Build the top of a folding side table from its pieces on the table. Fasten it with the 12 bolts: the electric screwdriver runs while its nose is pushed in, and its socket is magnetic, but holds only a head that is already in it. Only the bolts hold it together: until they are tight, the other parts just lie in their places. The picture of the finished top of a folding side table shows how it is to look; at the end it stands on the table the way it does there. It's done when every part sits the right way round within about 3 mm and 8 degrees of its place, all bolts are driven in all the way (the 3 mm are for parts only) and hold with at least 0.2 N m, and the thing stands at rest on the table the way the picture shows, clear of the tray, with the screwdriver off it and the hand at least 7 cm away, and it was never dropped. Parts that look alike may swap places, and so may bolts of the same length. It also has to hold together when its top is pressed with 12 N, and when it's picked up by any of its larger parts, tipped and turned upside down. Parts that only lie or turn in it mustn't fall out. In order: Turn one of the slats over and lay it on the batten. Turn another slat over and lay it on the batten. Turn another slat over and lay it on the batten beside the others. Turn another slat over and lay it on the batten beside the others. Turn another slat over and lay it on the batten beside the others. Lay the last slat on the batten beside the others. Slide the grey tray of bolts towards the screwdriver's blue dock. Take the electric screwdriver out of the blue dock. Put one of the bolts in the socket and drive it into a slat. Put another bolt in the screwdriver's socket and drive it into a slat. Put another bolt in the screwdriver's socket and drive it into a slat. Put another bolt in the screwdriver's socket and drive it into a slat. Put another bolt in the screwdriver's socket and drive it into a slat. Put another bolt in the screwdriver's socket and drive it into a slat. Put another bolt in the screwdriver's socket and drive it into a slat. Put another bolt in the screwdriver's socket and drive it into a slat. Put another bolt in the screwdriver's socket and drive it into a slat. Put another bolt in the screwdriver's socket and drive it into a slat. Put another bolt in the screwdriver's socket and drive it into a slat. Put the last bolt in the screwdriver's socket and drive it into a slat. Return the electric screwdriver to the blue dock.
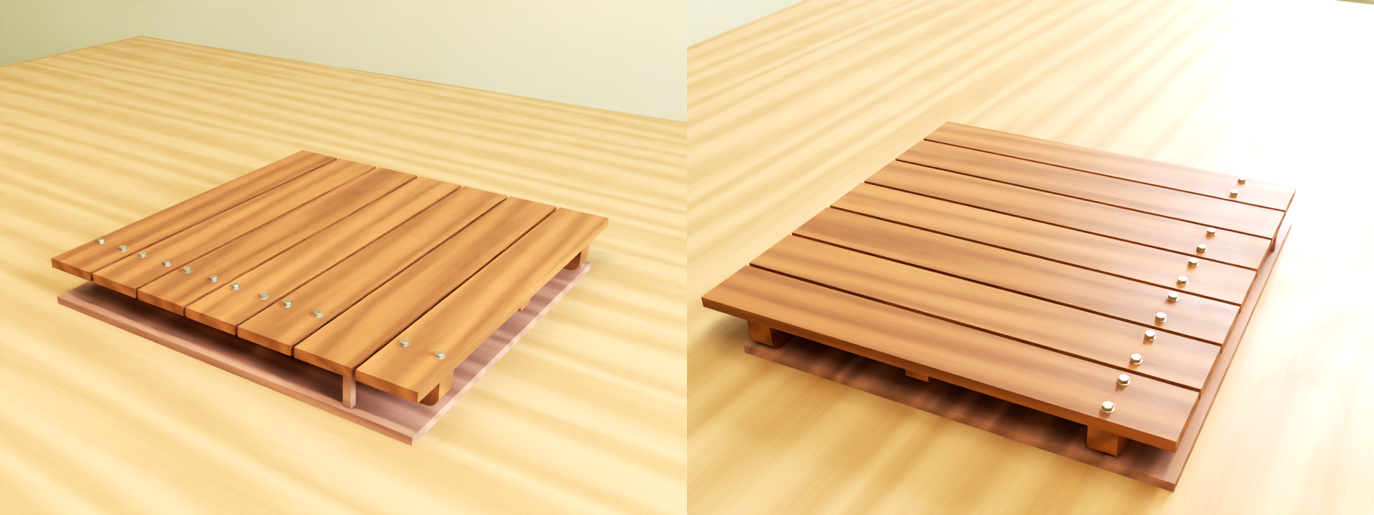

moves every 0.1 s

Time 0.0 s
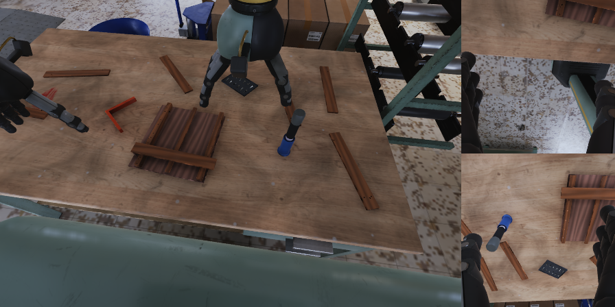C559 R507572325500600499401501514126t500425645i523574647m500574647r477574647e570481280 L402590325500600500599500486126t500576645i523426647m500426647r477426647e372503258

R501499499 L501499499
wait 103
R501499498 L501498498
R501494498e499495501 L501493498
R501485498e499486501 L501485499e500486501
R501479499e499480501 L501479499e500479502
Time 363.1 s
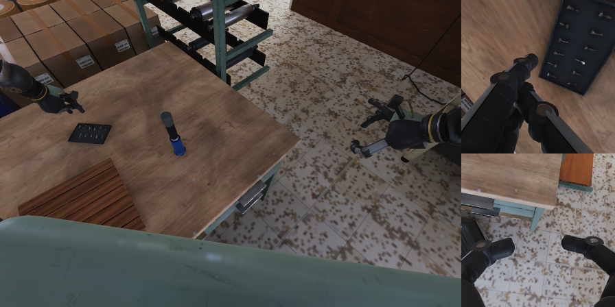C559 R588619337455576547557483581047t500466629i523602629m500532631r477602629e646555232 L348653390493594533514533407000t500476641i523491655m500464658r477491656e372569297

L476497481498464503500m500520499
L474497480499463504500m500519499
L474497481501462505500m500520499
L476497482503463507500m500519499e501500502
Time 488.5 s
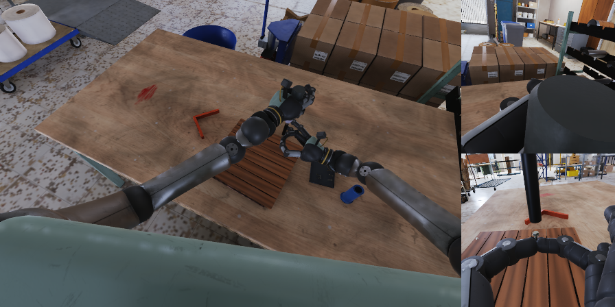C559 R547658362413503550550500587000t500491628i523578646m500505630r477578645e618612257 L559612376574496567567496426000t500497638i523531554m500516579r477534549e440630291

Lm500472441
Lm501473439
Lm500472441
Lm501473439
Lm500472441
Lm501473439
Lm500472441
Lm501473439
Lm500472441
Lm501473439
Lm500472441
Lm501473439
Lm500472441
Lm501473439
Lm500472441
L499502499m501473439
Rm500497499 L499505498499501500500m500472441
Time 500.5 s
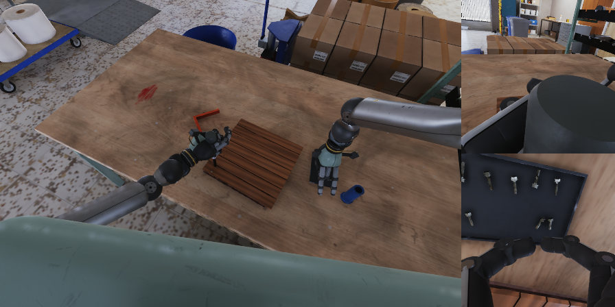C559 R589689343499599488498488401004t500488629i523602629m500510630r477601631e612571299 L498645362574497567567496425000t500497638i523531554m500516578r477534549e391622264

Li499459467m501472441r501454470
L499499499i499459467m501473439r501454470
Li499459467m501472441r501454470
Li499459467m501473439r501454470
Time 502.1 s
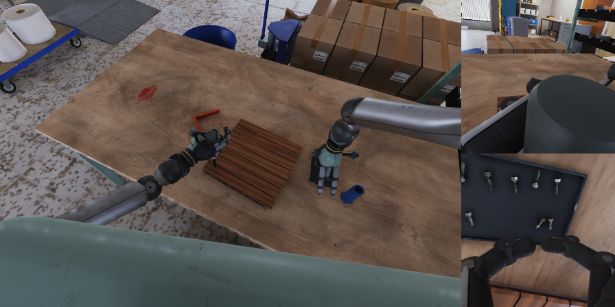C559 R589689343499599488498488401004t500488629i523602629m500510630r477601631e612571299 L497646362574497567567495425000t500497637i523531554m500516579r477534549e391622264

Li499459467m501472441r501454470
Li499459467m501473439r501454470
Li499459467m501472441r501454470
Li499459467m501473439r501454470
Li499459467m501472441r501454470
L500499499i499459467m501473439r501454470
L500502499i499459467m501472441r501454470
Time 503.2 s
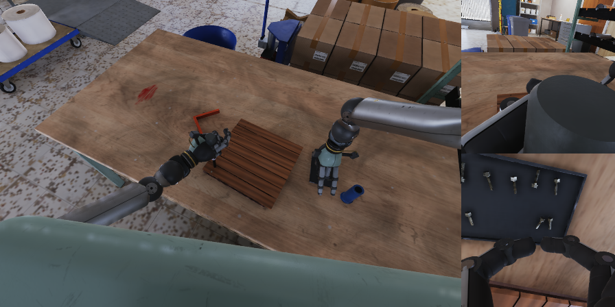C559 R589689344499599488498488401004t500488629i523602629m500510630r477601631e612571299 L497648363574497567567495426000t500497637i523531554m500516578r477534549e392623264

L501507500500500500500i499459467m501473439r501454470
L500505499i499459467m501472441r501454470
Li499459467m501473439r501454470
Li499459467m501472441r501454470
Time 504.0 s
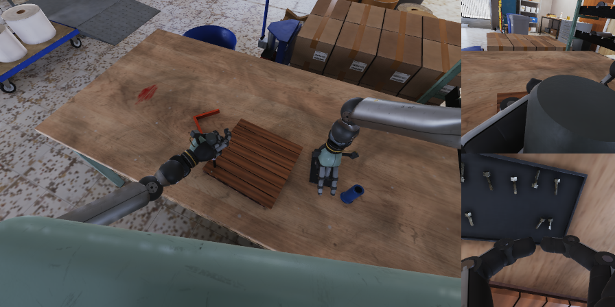C559 R589689344499599488498488401004t500488629i523602629m500510630r477601631e612571299 L498649363574498567567495426000t500497638i523531554m500516579r477534549e392623264

Li499459467m501473439r501454470
Li499459467m501472441r501454470e515514483
Li499459467m501473439r501454470
Li499459467m501472441r501454470
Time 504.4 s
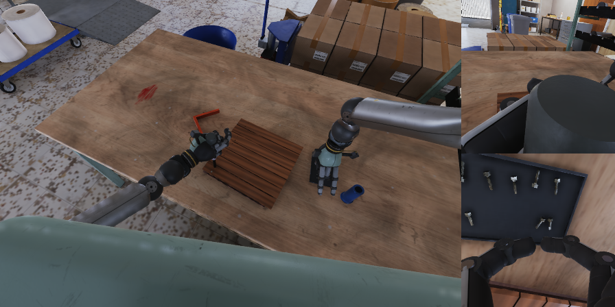C559 R589689344499599488498488401004t500488629i523602629m500510630r477601631e612571299 L498648363574498567567495426000t500498638i523531554m500516578r477534549e394626260

Li499459467m501473439r501454470
Li499459467m501472441r501454470
R499499499 Li499459467m501473439r501454470
L500504498t500485492i499459467m501472441r501454470
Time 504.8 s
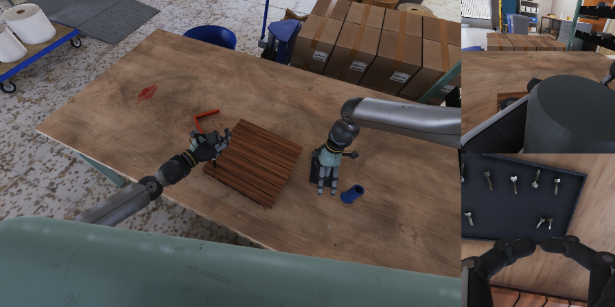C559 R588689344499599488498488401004t500488629i523602629m500510630r477601631e612571299 L498649363574498567567495426000t500498638i523531554m500516578r477534549e395626260

Li499459467m501473439r501454470
Li499459467m501472441r501454470
Li499459467m501473439r501454470
L500505498i499459467m501472441r501454470
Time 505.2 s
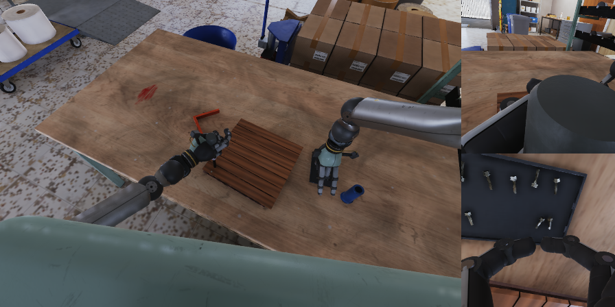C559 R588689344499599488498488401004t500488629i523602629m500510630r477601631e612571299 L498649363574498567567495426000t500497637i523531554m500516578r477534549e395626260

Li499459467m501473439r501454470
Li499459467m501472441r501454470
Li499459467m501473439r501454470
Li499459467m501472441r501454470
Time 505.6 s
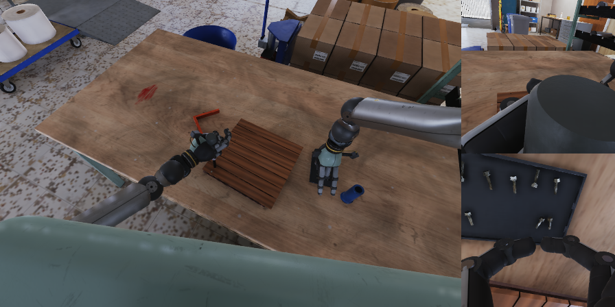C559 R588689344499599488498488401004t500488629i523602629m500510630r477601631e612571299 L498649363574498567567496426000t500497637i523531554m500516578r477534549e395626260

Li499459467m501473439r501454470
Li499459467m501472441r501454470
Li499459467m501473439r501454470
L499505498i499459467m501472441r501454470
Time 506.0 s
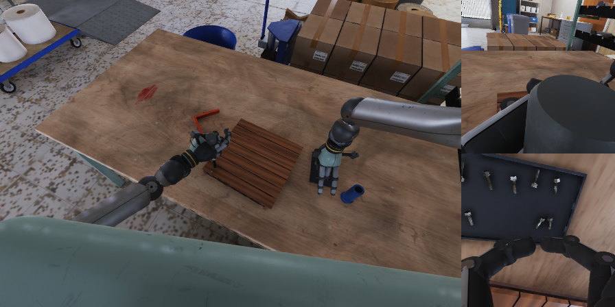C559 R588689344499599488498488401004t500488629i523602629m500510630r477601631e612571299 L498649363574498567567496426000t500497637i523531554m500516578r477534549e395626260

Li499459467m501473439r501454470
Li499459467m501472441r501454470
L500504498i499459467m501473439r501454470
Li499459467m501472441r501454470
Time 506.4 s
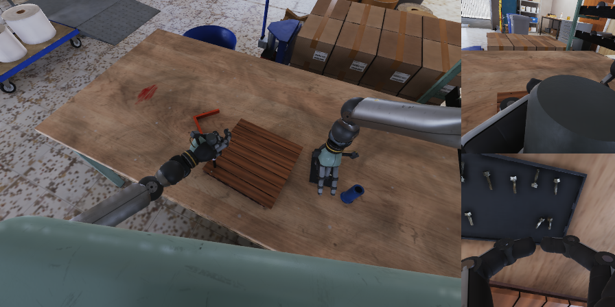C559 R588689344499599488498488401004t500488629i523602629m500510630r477601631e612571299 L498649363574498567567495426000t500497637i523531554m500516578r477534549e395626260

Li499459467m501473439r501454470
Li499459467m501472441r501454470
Li499459467m501473439r501454470
Li499459467m501472441r501454470
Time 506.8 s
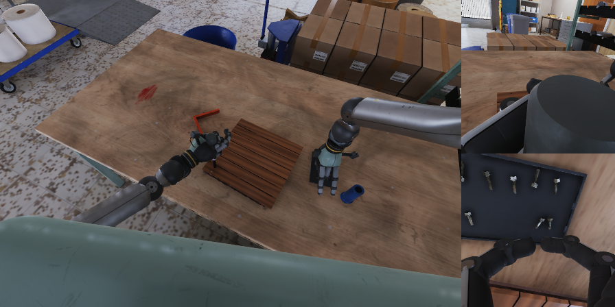C559 R588689344499599488498488401004t500488629i523602629m500510630r477601631e612571299 L498649363574498567567495426000t500497637i523531554m500516578r477534549e395626260

Li499459467m501473439r501454470
L500505498i499459467m501472441r501454470
Li499459467m501473439r501454470
Li499459467m501472441r501454470
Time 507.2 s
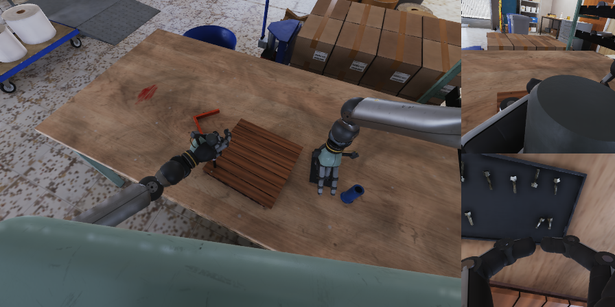C559 R588689344499599488498488401004t500488629i523602629m500510630r477601631e612571299 L498649363574498567567496426000t500497637i523531554m500516578r477534549e395626260

Li499459467m501471441r501454470
Li499459467m501472441r501454470
Li499459467r501454470
R500500499500501500500 Li499459467r501454470
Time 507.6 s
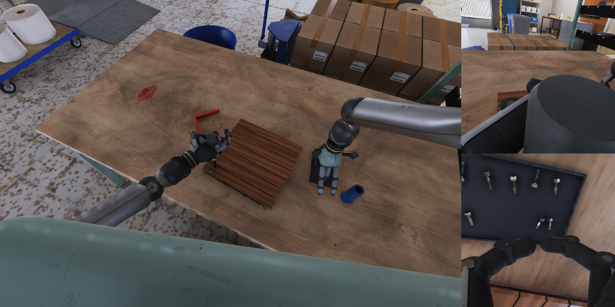C559 R588689344499599488498488401004t500488629i523602629m500510630r477601631e612571299 L498649363574498567567496426000t500497637i523531554m500516578r477534549e395626260

R500500499500503500500 Li499459467r501454470
R500500499500506500500 Li499459467r501454470
R500501499500509500500 Li499459467r501454470
R501502498500512500500 Li499459467r501454470
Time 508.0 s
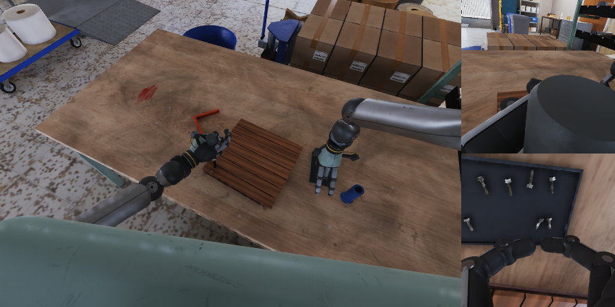C559 R588690343498599488487488402004t500488629i523602629m500510630r477601631e613572298 L498649363574498567567496426000t500497637i523531554m500516578r477534549e395626260

R501503498500515500500 Li499459467r501454470
R501503498500517500500 Li499459467r501454470
R501504498501517500500 Li499459467r501454470
R501504497500517500500 Li499459467r501454470
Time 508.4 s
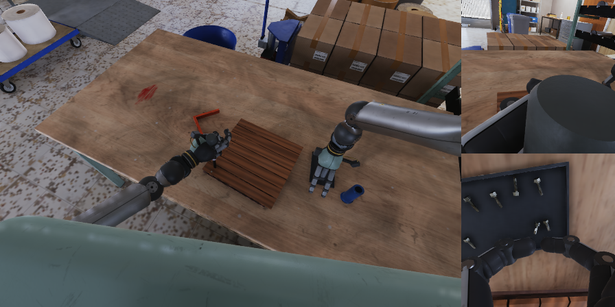C559 R589692343495599489463488408004t500488629i523602629m500510630r477601631e614574296 L498649363574498567567496426000t500497637i523531554m500516578r477534549e395626260

R501503498500516500500 Li499459467r501454470
R501502498500514500500 Li499459467r501454470
R500502498500513500500 Li499459467r501454470
R500502498500510500500 Li499459467r501454470
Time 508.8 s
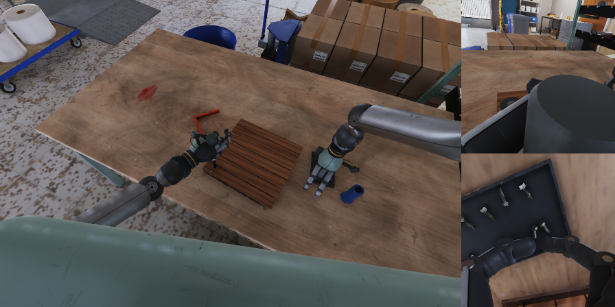C559 R589693342493599490446488417004t500488629i523602629m500510630r477601631e616576294 L498649363574498567567496426000t500497637i523531554m500516578r477534549e395626260

R500504498500508500500 Li499459467r501454470
R500505499500505500500 Li499459467m501472441r501454470
R500505499 Li499459467m501472441r501454470
R500504499 Li499459467m501472441r501454470
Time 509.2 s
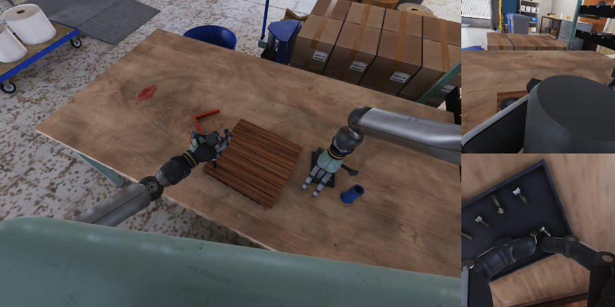C559 R589695342492599491440488421004t500488629i523602629m500510630r477601631e616578294 L498649363574498567567496426000t500497637i523531554m500516578r477534549e395626260

R500503499 Li499459467m501472441r501454470
Li499459467m501472441r501454470
R499501500 Li499459467m501472441r501454470
Li499459467m501472441r501454470
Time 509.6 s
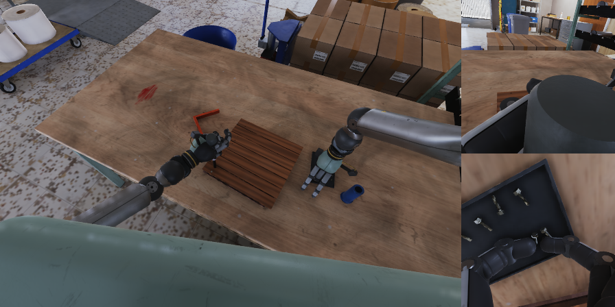C559 R589696342492599491440488421004t500488629i523602629m500510630r477601631e615579294 L498649363574498567567496426000t500497637i523531554m500516578r477534549e395626260

R500499499 Li499459467m501472441r501454470
R500499499 L499505499i499459467m501472441r501454470
Li499459467m501472441r501454470
Li499459467m501472441r501454470
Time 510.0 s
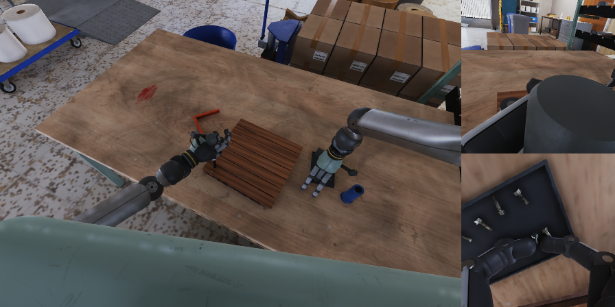C559 R589696342492599491440488421004t500488629i523602629m500510630r477601631e615579294 L498650363574498567567495426000t500497637i523531554m500516578r477534549e395626260

L500504498i499459467m501472441r501454470
Li499459467m501472441r501454470
Rt500499500 Li499459467m501472441r501454470
Li499459467m501472441r501454470
Li499459467m501472441r501454470
R499500499 Li499459467m501472441r501454470
R499501499t500499501 Li499459467m501472441r501454470
R500502499 Li499459467m501472441r501454470
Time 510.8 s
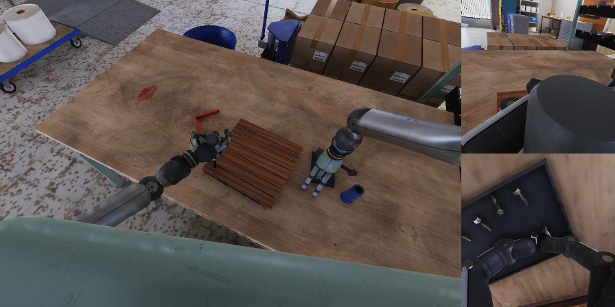C559 R589696342492599491440488421004t500488628i523602629m500510630r477601631e615579294 L498650363574498567567495426000t500497637i523531554m500516578r477534549e395626260

Rr500502498 Li499459467m501472441r501454470
R500501499t500503501m500496501 Lt500486493i499459467m501472441r501454470
Rt500504501 Li499459467m501472441r501454470
Rm500495500 Li499459467m501472441r501454470
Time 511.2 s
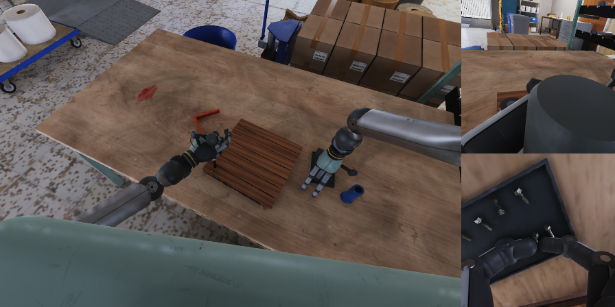C559 R590696342492599491440488421000t500490628i523602629m500508631r477600631e615579294 L498650363574498567567495426000t500497637i523531554m500516578r477534549e395626260

Rt500504501 Li499459467m501472441r501454470
Rt500499500m500498499 Li499459467m501472441r501454470
Rt500501499i500497503m500495497r500501499 Li499459467m501472441r501454470
Rt500502498i500494505m500493496r500497503 Li499459467m501472441r501454470
